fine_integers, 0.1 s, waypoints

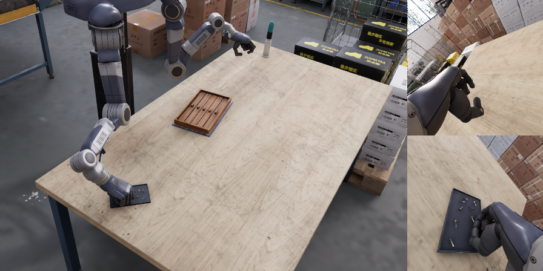R 379 -491 0, 3 2 -100, 89 46 4, 0, tips 17 39 106, 19 52 108, 7 44 68, -10 40 60, -22 40 55. L 346 464 222, 18 17 -97, -72 -65 -24, 13, tips 18 -27 106, 17 -67 107, 7 -43 74, -10 -40 66, -21 -39 59. Base. Camera 1098 -1188 1115, -39 68 -62, 84 54 7
37883,-49094,-39,16217,26685,475,0,1739,3896,10571,1912,5166,10767,655,4387,6773,-957,4030,6037,-2150,3999,5473,34598,46398,22197,-26592,11823,-1407,1298,1756,-2715,10625,1745,-6687,10743,655,-4339,7439,-959,-4033,6566,-2147,-3914,5913,0,0,0

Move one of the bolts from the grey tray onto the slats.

37891,-49156,272,16209,26681,477,42,1764,4057,10492,1921,4898,10612,650,4383,6652,-966,4119,5965,-2145,4045,5332,34609,46488,22156,-26596,11821,-1419,1298,1750,-2722,10676,1764,-6592,10739,654,-4340,7450,-964,-4023,6522,-2138,-3909,5912,75,82,1
